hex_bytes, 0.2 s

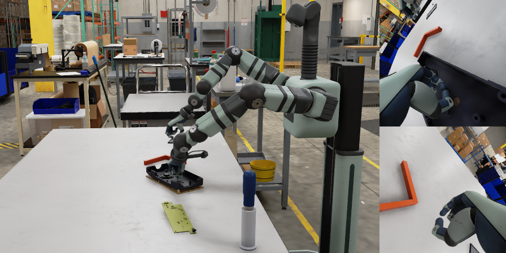R -73 505 2019, 0 100 0, -98 0 20, 0, tips 14 30 90, 15 49 91, 6 37 62, -9 34 55. L -47 577 1646, 0 100 0, 32 0 -95, 0, tips 15 -32 91, 16 -47 91, 6 -38 55, -9 -36 48. Base. Camera 589, 0 22 98, 100 1 0

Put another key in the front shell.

800800800800800800FF1800800800800800800800800800800800800800801804800800800FFF80080D8008007F3800800800800800800800800800800
